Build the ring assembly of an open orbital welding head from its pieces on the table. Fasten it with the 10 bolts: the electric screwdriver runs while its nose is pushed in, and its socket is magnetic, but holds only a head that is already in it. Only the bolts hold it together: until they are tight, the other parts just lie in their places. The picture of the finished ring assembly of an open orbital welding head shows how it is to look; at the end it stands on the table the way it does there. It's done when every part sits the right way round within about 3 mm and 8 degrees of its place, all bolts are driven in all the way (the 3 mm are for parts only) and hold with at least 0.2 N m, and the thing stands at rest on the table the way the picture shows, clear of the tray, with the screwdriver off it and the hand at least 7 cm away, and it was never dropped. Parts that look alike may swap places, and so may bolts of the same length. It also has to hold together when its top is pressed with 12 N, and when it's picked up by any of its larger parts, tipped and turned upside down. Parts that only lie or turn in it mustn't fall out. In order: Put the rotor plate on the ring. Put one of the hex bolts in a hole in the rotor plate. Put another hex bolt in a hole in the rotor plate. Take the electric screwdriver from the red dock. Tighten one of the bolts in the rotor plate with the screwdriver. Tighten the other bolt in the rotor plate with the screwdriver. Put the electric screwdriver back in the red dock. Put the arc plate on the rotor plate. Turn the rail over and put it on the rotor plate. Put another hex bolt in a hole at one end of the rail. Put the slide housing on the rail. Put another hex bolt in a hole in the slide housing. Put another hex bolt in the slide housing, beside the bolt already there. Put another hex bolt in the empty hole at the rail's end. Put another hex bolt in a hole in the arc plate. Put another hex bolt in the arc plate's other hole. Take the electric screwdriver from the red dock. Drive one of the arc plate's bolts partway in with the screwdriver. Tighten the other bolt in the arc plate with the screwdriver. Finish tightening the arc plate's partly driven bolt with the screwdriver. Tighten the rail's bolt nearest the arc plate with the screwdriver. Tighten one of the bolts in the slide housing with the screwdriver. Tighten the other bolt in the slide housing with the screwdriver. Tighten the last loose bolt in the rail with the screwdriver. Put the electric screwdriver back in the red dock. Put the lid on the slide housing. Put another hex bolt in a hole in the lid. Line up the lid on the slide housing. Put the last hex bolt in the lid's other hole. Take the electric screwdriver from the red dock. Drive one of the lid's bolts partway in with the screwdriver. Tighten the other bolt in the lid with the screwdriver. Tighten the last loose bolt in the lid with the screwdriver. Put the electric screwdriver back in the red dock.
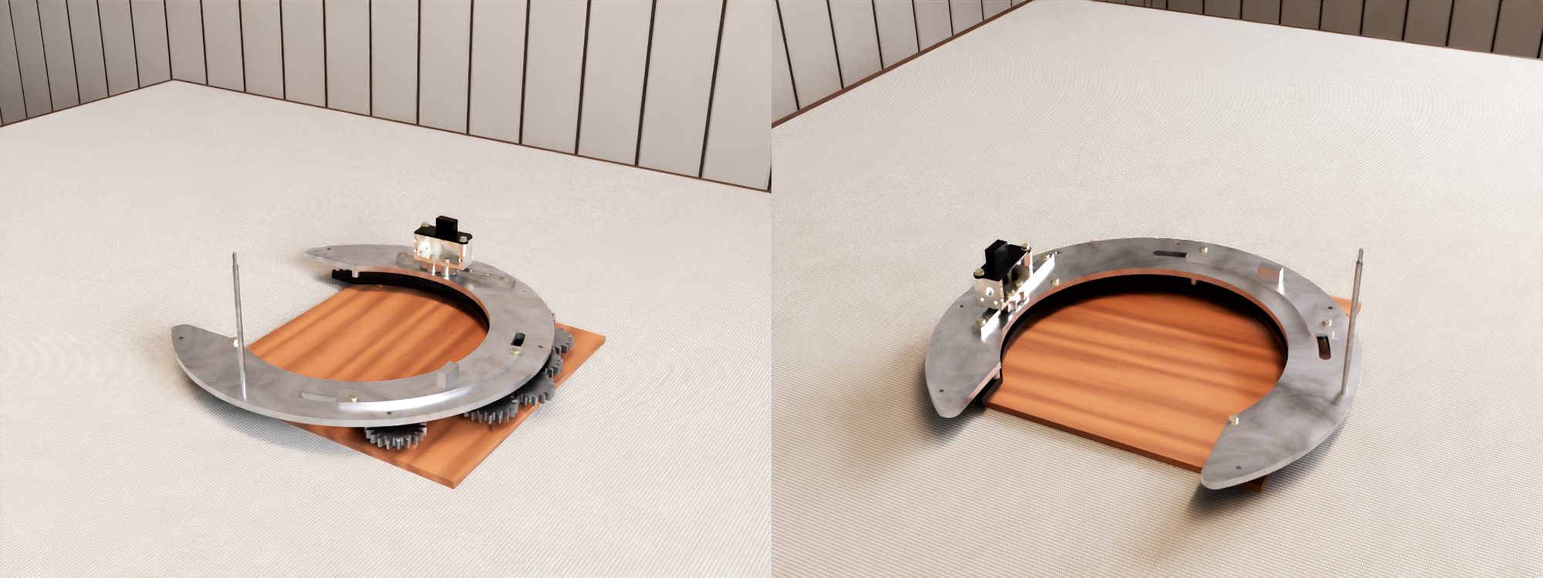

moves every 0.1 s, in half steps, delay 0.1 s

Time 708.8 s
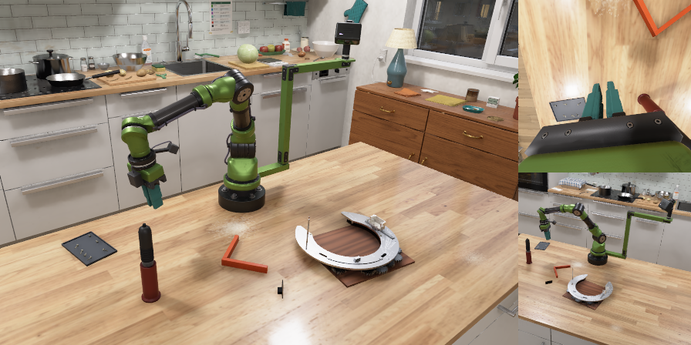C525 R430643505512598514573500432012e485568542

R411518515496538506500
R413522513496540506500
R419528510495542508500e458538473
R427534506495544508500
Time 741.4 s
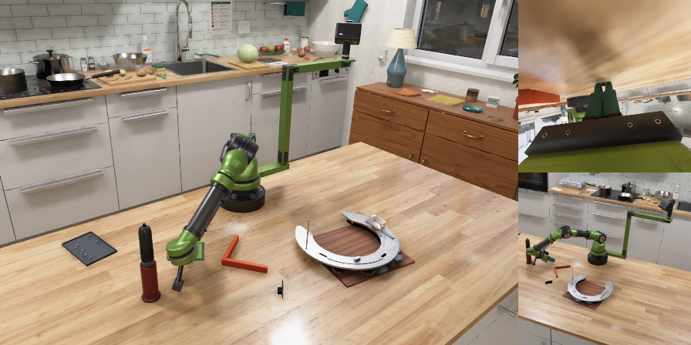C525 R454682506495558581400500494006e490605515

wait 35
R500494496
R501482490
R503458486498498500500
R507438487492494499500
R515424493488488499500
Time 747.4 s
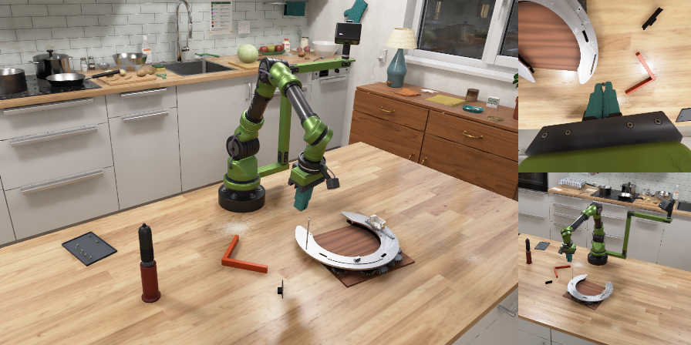C525 R534640504490598517429505430006e511561563

R585496543491484485500
R583498547491484485500
R581504546491484485500
R582506549493484485500
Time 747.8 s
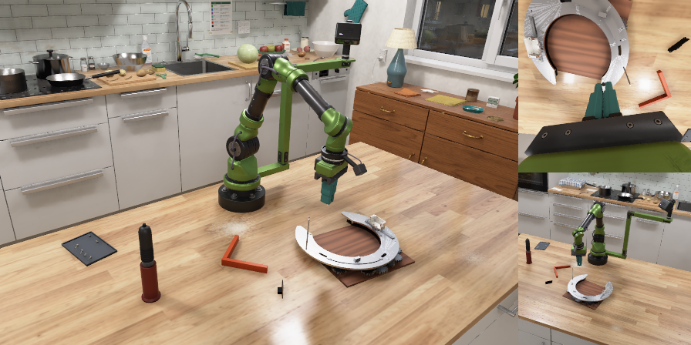C525 R553640513500600509439507421006e511559569

R584506549493484483500
R583512547493482481500
R579518546493480481500
R575526544492480479500
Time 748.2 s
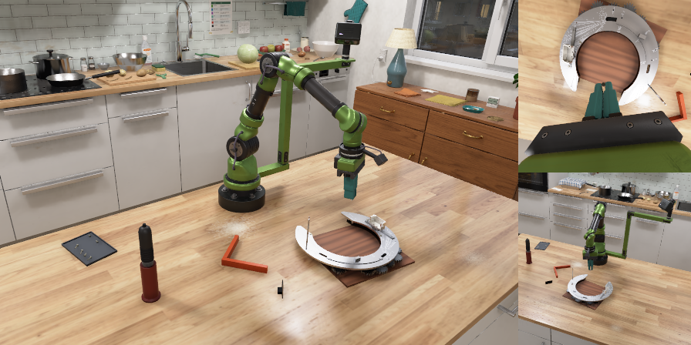C525 R571642523511599504451509413006e512558573

R573532540492478475500
R562544531494476473500
R547558520496474474500
R533562511498476476500e511514465
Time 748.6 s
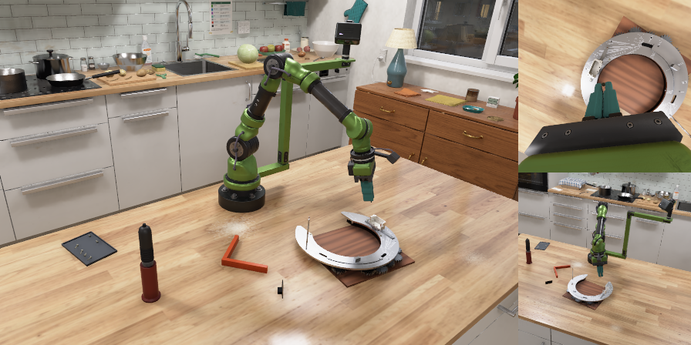C525 R587649532528596501468510406006e515559573

R526560504498480480500
R516552501497486486500
R510544501499490490500
R504534500
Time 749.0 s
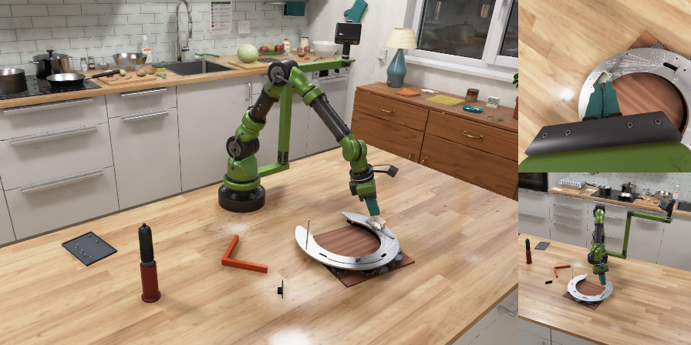C525 R593662534541591505485512402006e518563566

R502522500
R502512502500500498500
R500504500
hold
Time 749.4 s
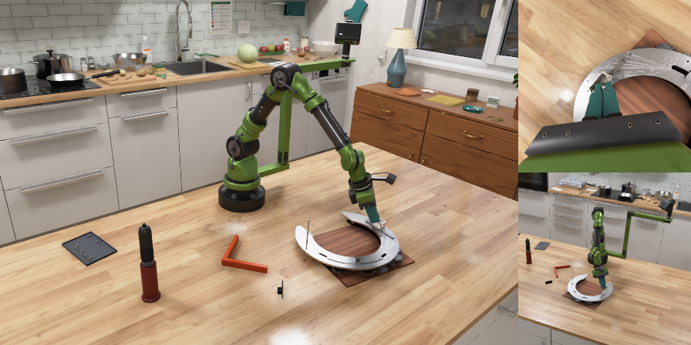C525 R594668534544590506488512402006e520565562

hold
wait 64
R500502500
R500506500
R500508500
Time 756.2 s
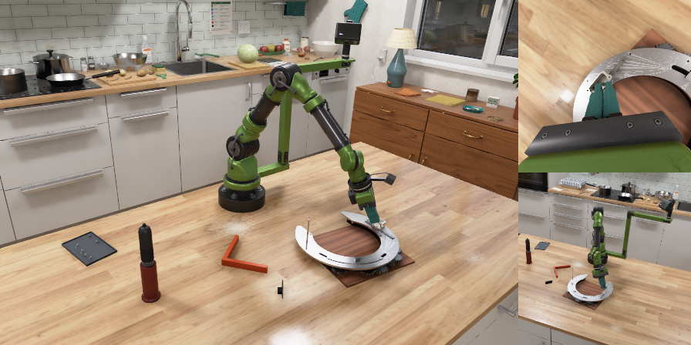C525 R594668534544590506488512402006e520565562

R500508500
R500508500
R500508500
hold
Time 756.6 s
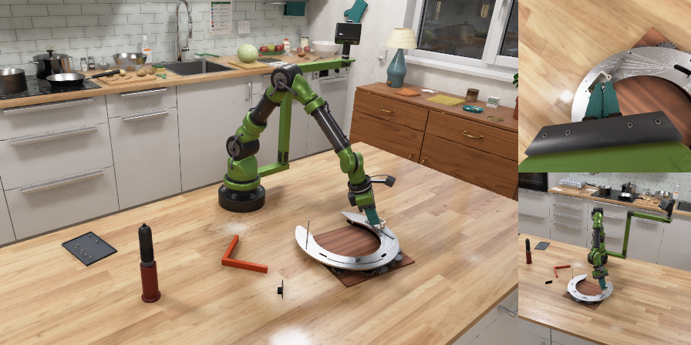C525 R594670534544590506488512402006e520565561

R500502500
hold
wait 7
R502502502
R502506502
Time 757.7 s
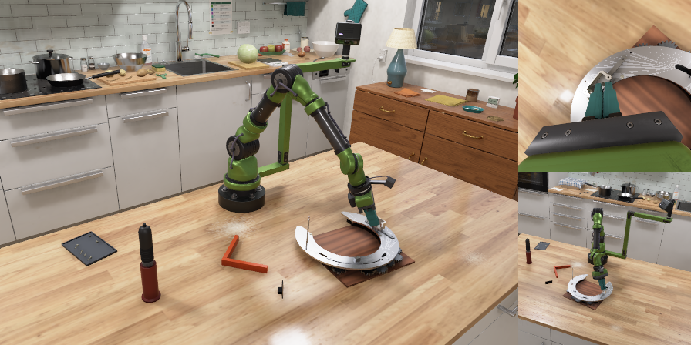C525 R594671534544590506488513402006e521566561

hold
R498504500
hold
R500502502
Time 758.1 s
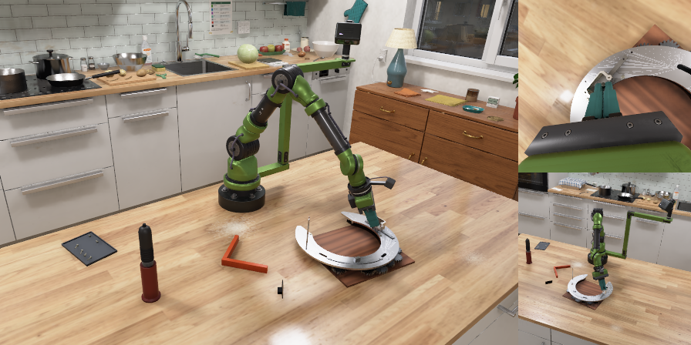C525 R594671534544590506488513402006e521566560

hold
R500502502
R498502500
R498504498
R500504496
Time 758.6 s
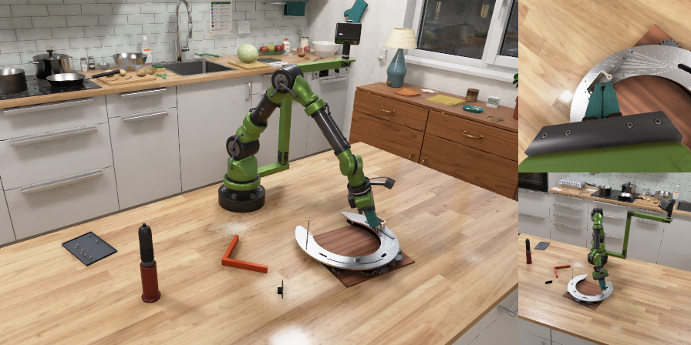C525 R594672534544590506488512402006e521566560

hold
R500504498
R502504500
R500504502
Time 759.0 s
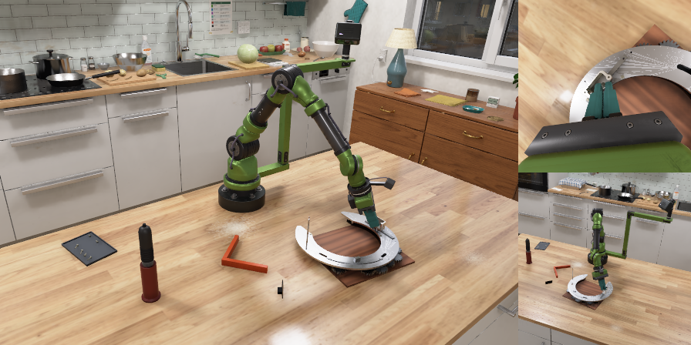C525 R594672534544590506488513402006e521566560

hold
hold
R498504500
hold
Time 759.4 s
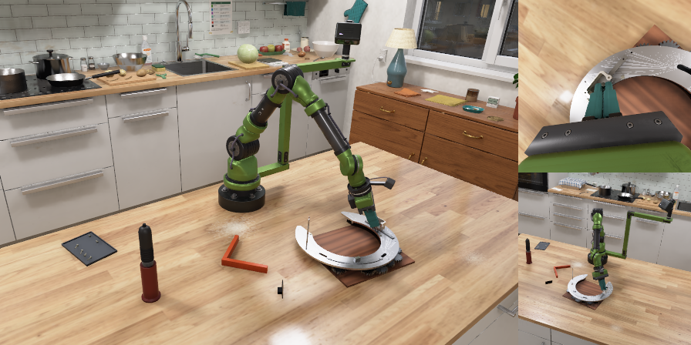C525 R594672534544589506488512402006e521566560

hold
hold
hold
hold
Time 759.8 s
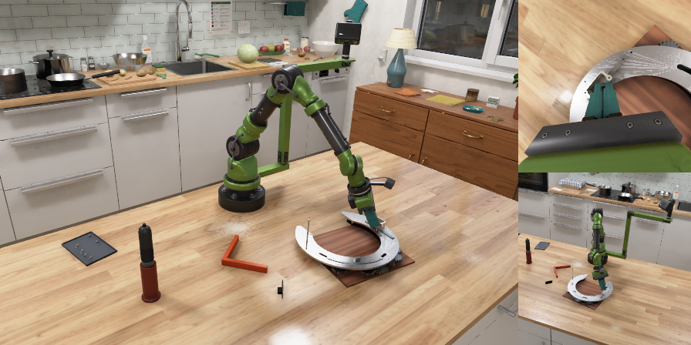C525 R594672534544589506488512402006e521566560

hold
hold
hold
hold
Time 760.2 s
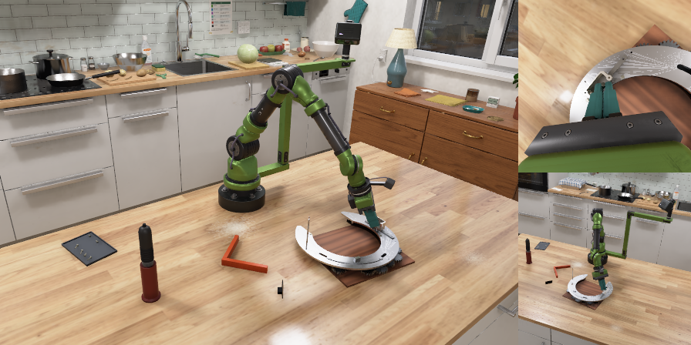C525 R594672534544589506488512402006e521566560

hold
hold
hold
hold
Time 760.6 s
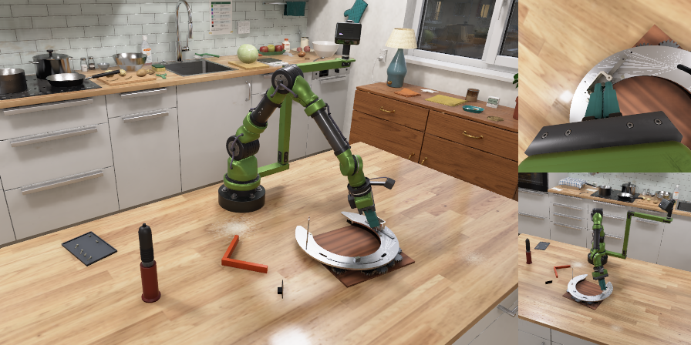C525 R594672534544589506488512402006e521566560

hold
hold
hold
hold
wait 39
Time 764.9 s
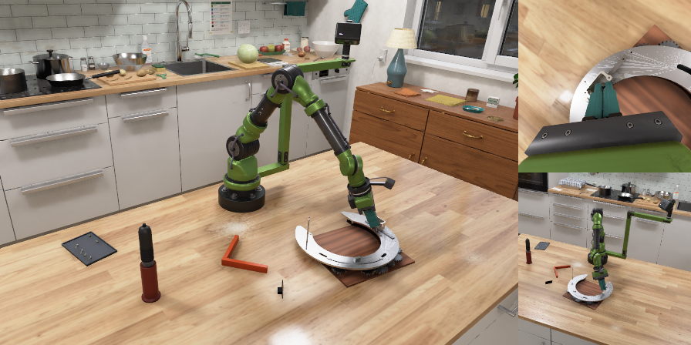C525 R594672534544589506488512402006e521566560

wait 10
R500502500
R500498500
hold
R498496500
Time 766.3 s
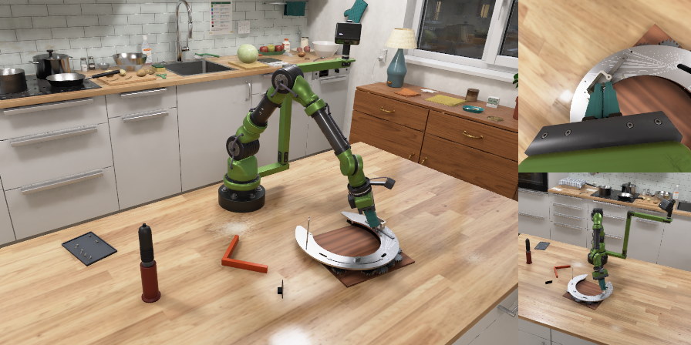C525 R594671534544590506488513402006e521566560

hold
hold
hold
hold
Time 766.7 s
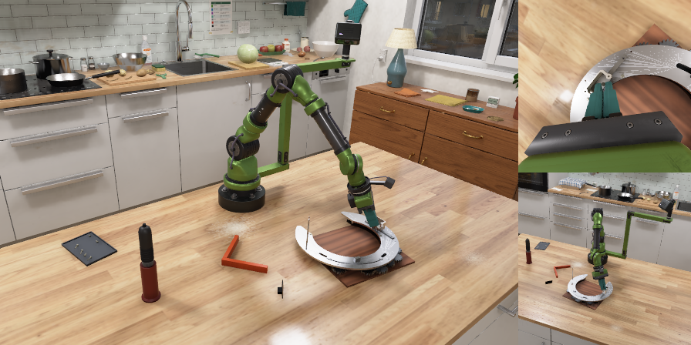C525 R594671534544590506488513402006e521566561

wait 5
R500502498
hold
R502502498
R502502500
R500502502
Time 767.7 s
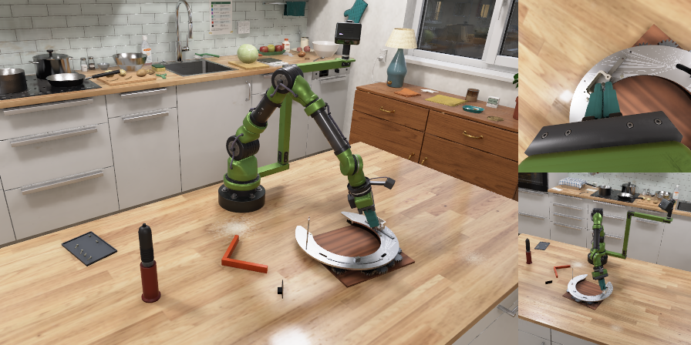C525 R594671534544590506488513402006e521566560

R498502502
R496500500
hold
R500502498
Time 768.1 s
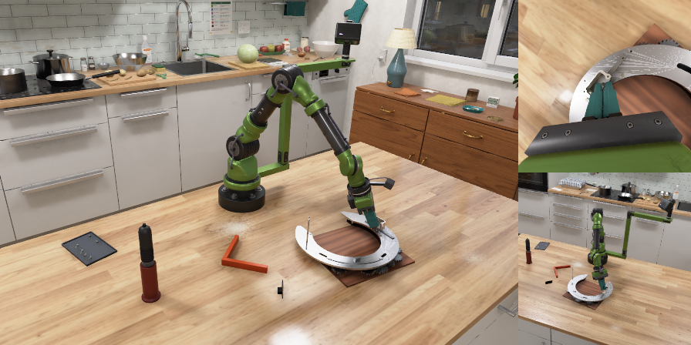C525 R594672534544590506488512402006e521566560

R502502498
hold
R502502500
R502502502
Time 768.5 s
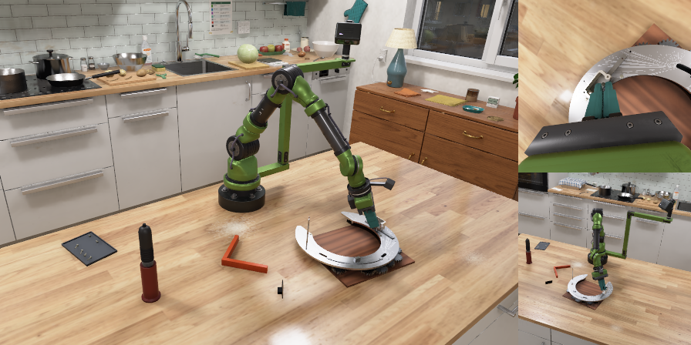C525 R594672534544590506488513402006e521566560

hold
R498500502
R496500500
R498500498
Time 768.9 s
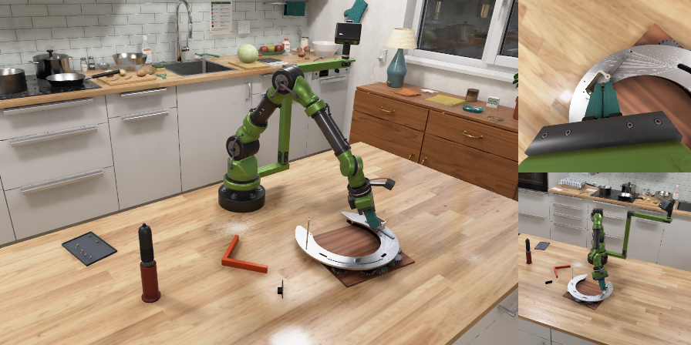C525 R594672534544590506488512402006e521566560

R500502498
hold
hold
hold
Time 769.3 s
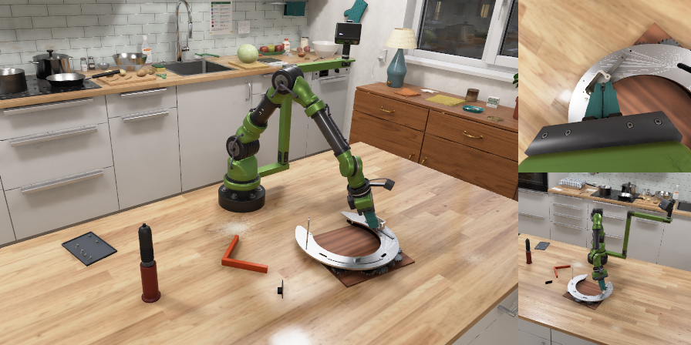C525 R594672534544590506488513402006e521566560

hold
hold
hold
hold
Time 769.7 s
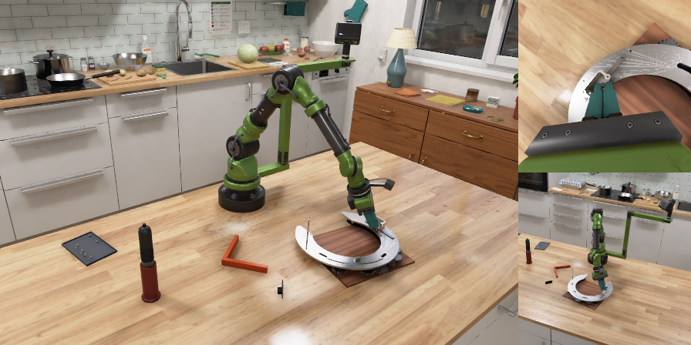C525 R594672534544590506488513402006e521566560

hold
hold
hold
hold
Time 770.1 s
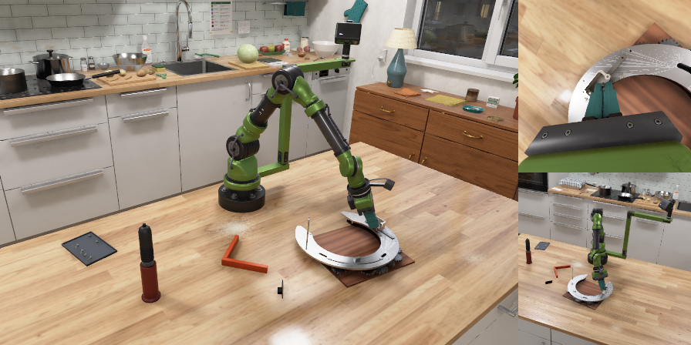C525 R594672534544590506488513402006e521566560

hold
hold
hold
hold
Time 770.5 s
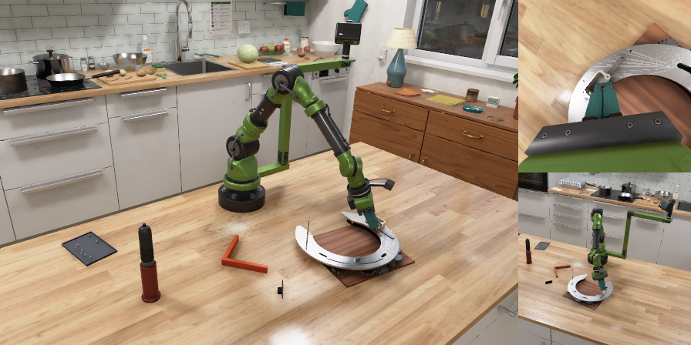C525 R594672534544590506488513402006e521566560

hold
hold
hold
hold
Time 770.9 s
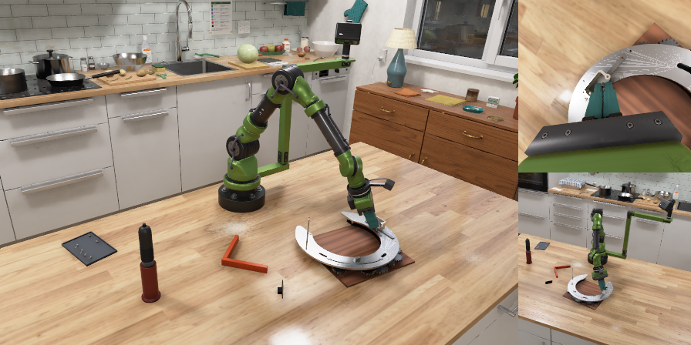C525 R594672534544590506488513402006e521566560

hold
hold
hold
hold
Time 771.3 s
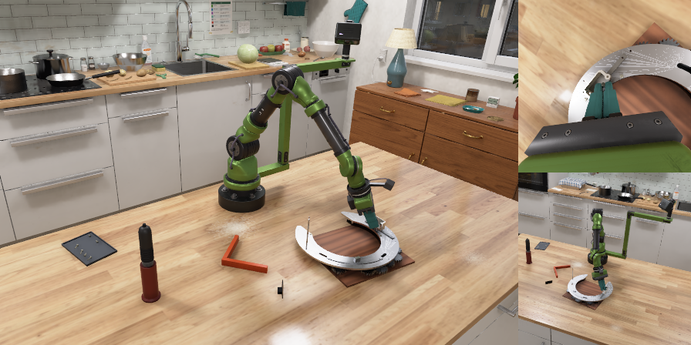C525 R594672534544590506488513402006e521566560

hold
hold
hold
hold
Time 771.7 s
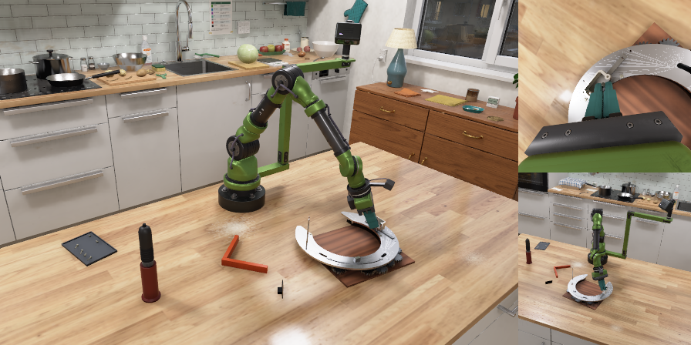C525 R594672534544590506488513402006e521566560

hold
hold
hold
hold
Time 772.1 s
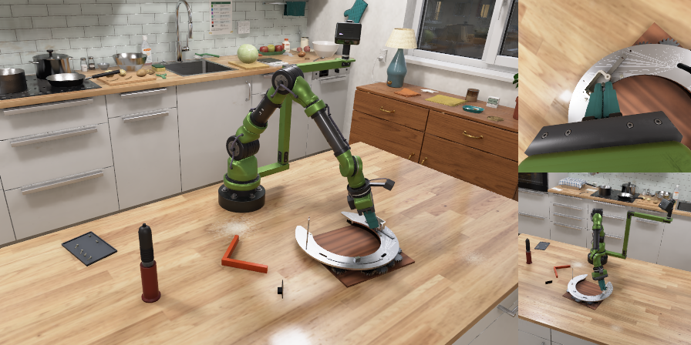C525 R594672534544590506488513402006e521566560

hold
hold
R502502500
hold
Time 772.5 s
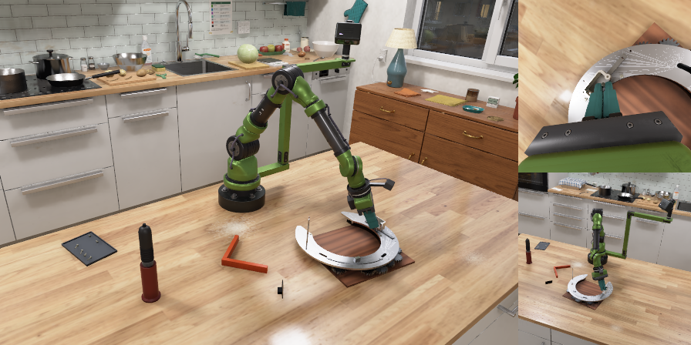C525 R594672534544590506488513402006e521566560

R500502500
hold
hold
hold
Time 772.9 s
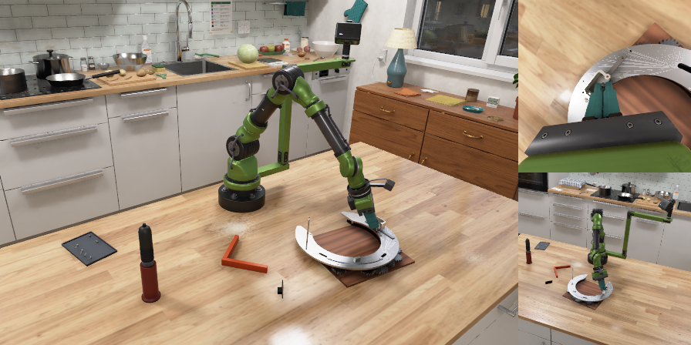C525 R594673534544590506488512402006e521567560

hold
hold
hold
R500500500500500500514
R500500500500500500504
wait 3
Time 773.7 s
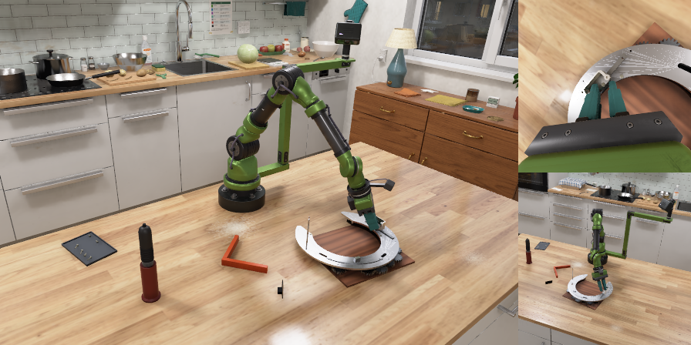C525 R594673534544590506488512402020e521567560

hold
hold
hold
hold
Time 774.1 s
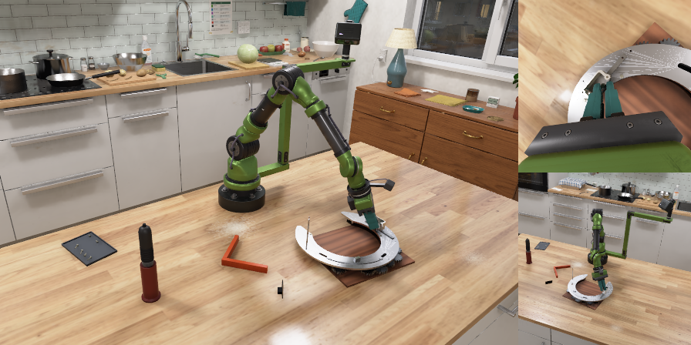C525 R594673534544590506488513402010e521567560

hold
hold
hold
hold
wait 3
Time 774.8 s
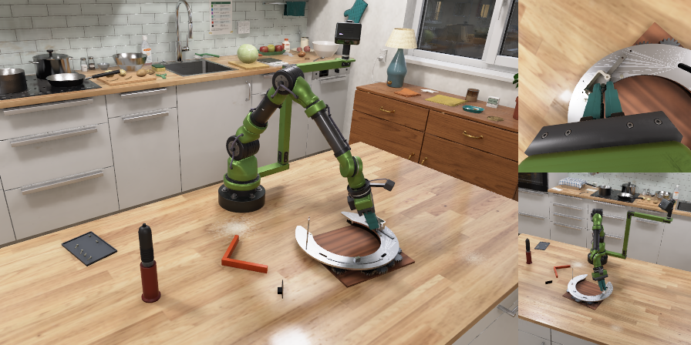C525 R594673534544590506488512402010e521567560

hold
hold
hold
hold
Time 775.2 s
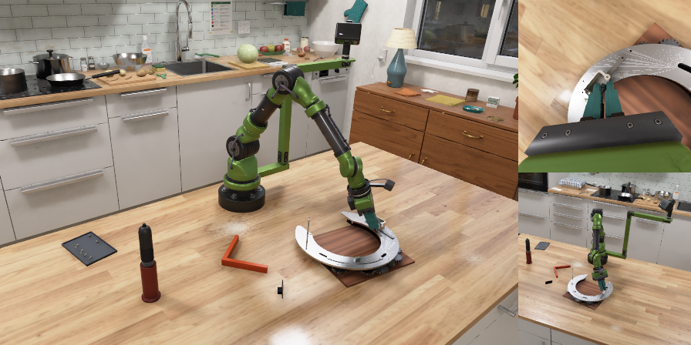C525 R594673534544590506488513402010e521567560

hold
hold
hold
hold
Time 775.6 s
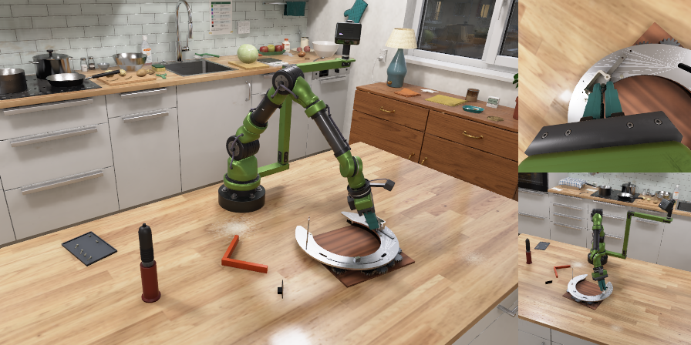C525 R594673534544590506488512402010e521567560

hold
hold
hold
hold
hold
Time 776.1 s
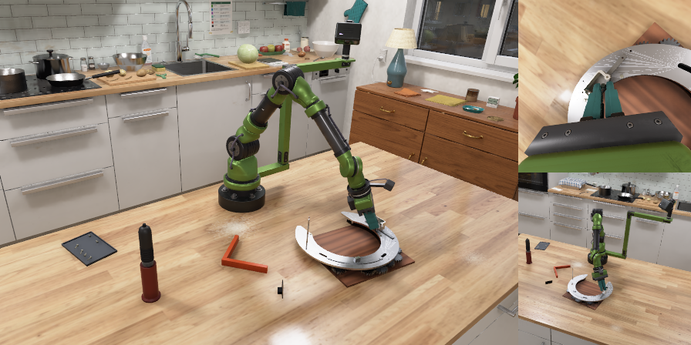C525 R594673534544590506488513402010e521567560

hold
hold
hold
hold
hold
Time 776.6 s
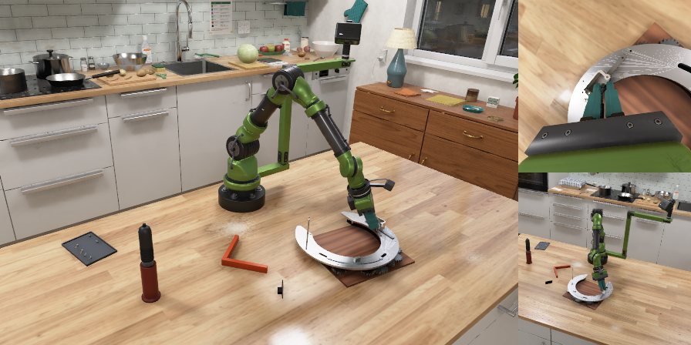C525 R594673534544590506488512402010e521567560

hold
hold
hold
hold
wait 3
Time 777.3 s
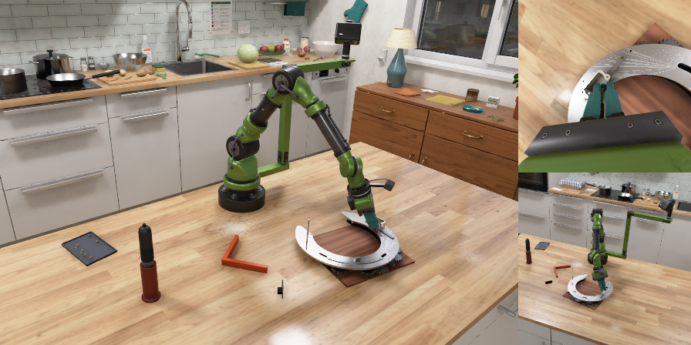C525 R594673534544590506488513402010e521567560

hold
hold
hold
hold
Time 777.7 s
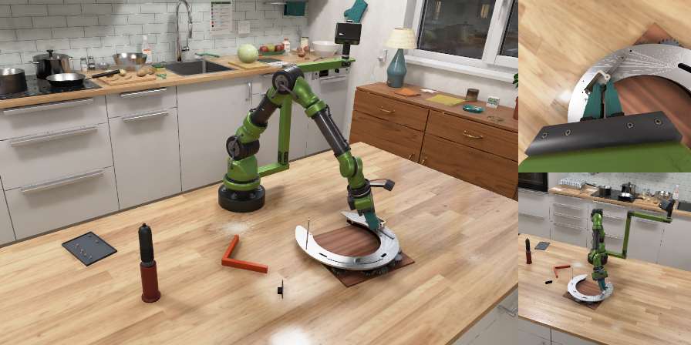C525 R594673534544590506488513402010e521567560

hold
hold
hold
hold
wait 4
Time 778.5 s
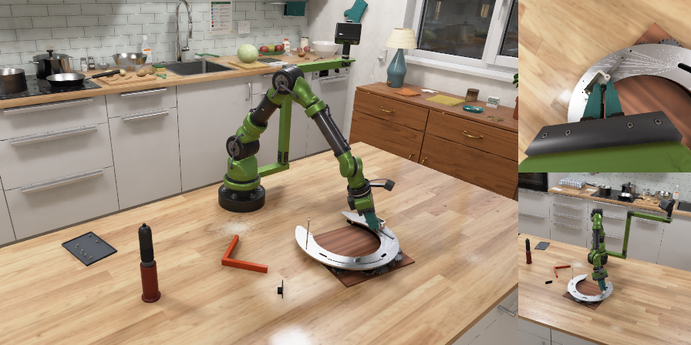C525 R594673534544590506488512402010e521567560

hold
hold
hold
hold
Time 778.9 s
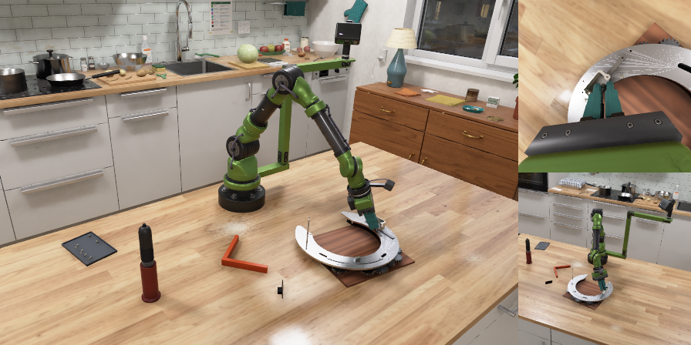C525 R594673534544590506488512402010e521567560

hold
hold
hold
hold
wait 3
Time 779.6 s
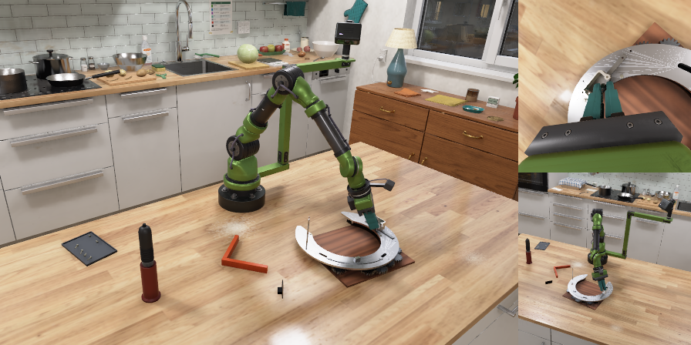C525 R594673534544590506488513402010e521567560

hold
hold
hold
hold
hold
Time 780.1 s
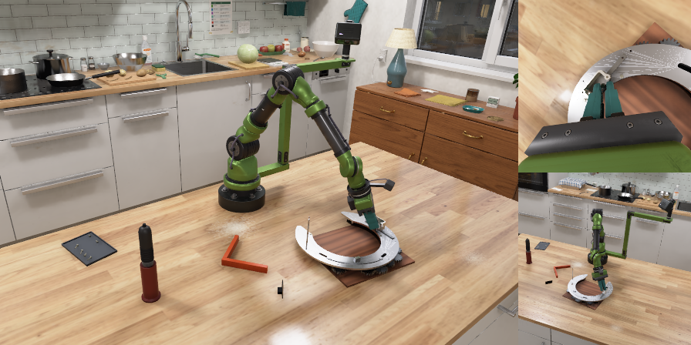C525 R594673534544590506488512402010e521567560

hold
hold
hold
hold
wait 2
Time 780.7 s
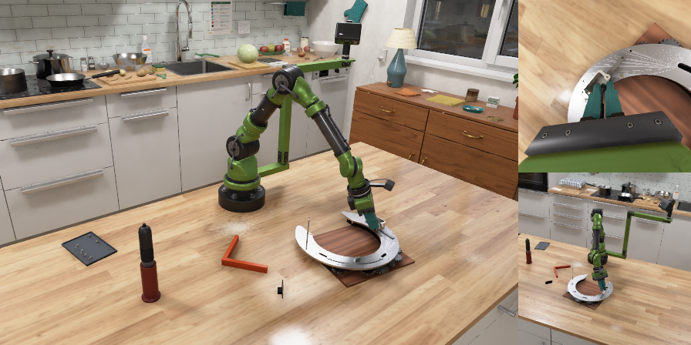C525 R594673534544590506488512402010e521567560

hold
hold
hold
hold
